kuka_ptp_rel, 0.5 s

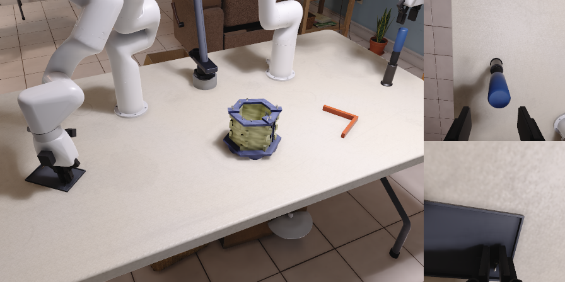R joints 20 27 -62 136 44 41 138, 363 -608 791, 1 7 -100, 55 83 6, 11. L joints -5 -11 -48 115 -8 72 -44, 305 697 1045, 0 0 -100, 10 -99 0, 56. Camera 1307 -566 1572, -72 33 -62, 42 91 0

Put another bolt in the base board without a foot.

R: PTP_REL {A1 2.30, A2 0.40, A3 -0.95, A4 0.78, A5 -0.74, A6 -1.83, A7 1.61}
